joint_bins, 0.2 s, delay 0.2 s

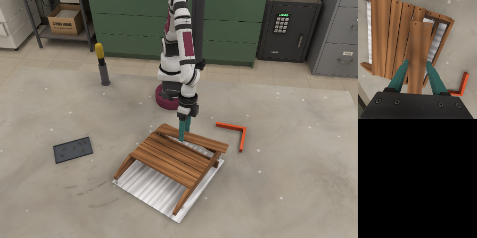R joints -18 20 120 -19 40 -59, 349 94 129, 13 -5 -99, -95 26 -14, 48. Camera 1176 185 997, -72 -10 -69, -13 99 0

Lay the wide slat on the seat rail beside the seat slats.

131 135 134 129 113 138 122
